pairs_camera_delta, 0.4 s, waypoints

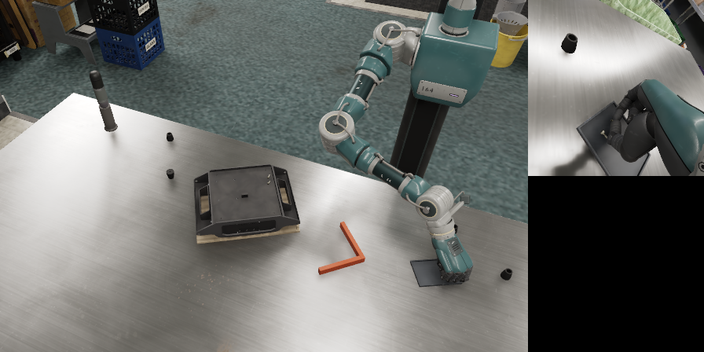R 485 261 1159, 0 71 71, 52 60 -60, 0, tips 17 38 106, 19 51 108, 7 45 64, -10 42 57, -21 41 52. Base. Camera 1010, 1 -70 -71

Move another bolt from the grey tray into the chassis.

position x=+0 y=-2 z=-1 rotation rx=+0.1 ry=+0.0 rz=+0.0 thumb thumb_x=+0 thumb_y=+3 thumb_z=-1 index index_x=+1 index_y=-4 index_z=-3 middle middle_x=+0 middle_y=-1 middle_z=+0 ring ring_x=+0 ring_y=+0 ring_z=+0 little little_x=+0 little_y=+0 little_z=+0 | base forward=+0 left=+0 turn_left=+0.0
